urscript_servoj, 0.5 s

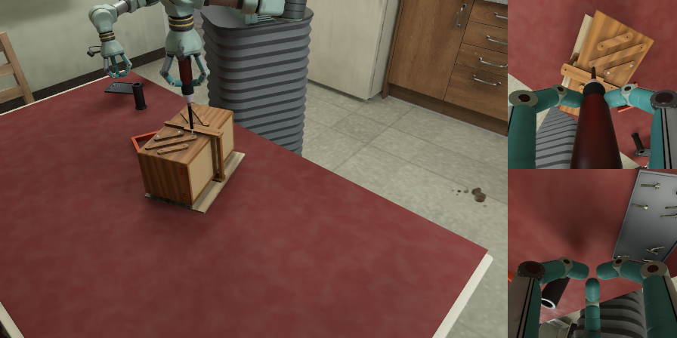R joints 69 30 -78 75 -121 94 -24, 557 -141 92, -8 27 -96, -81 -58 -10, 11, tips 0 -13 133, 12 7 132, -12 7 133. L joints 133 75 -123 89 -123 122 -20, 421 540 342, 1 1 -100, 98 18 1, 26, tips 0 23 132, 18 -9 132, -18 -8 132. Torso joints 397. Base. Camera 634 1547 835, -29 -74 -61, -93 37 -1
servoj([1.2042, 0.5283, -1.3600, 1.3014, -2.1096, 1.6488, -0.4189]) # right
rq_move(235) # right
set_thumb([0.000, -0.013, 0.133]) # right
set_index([0.012, 0.007, 0.132]) # right
set_middle([-0.012, 0.007, 0.133]) # right
servoj([2.3299, 1.3027, -2.1530, 1.5524, -2.1447, 2.1342, -0.3549]) # left
rq_move(208) # left
set_thumb([0.000, 0.023, 0.132]) # left
set_index([0.018, -0.009, 0.132]) # left
set_middle([-0.018, -0.008, 0.132]) # left
set_torso([0.397])
set_base([0.000, 0.000, 0.0000])

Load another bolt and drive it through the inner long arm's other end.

servoj([1.2428, 0.6070, -1.4783, 1.3502, -2.2208, 1.5643, -0.7067]) # right
rq_move(234) # right
set_middle([-0.011, 0.007, 0.133]) # right
servoj([2.3312, 1.3029, -2.1528, 1.5532, -2.1456, 2.1359, -0.3550]) # left
rq_move(234) # left
set_thumb([0.000, 0.008, 0.122]) # left
set_index([-0.001, 0.003, 0.116]) # left
set_middle([-0.001, 0.002, 0.119]) # left
set_base([0.000, 0.000, -0.0004])
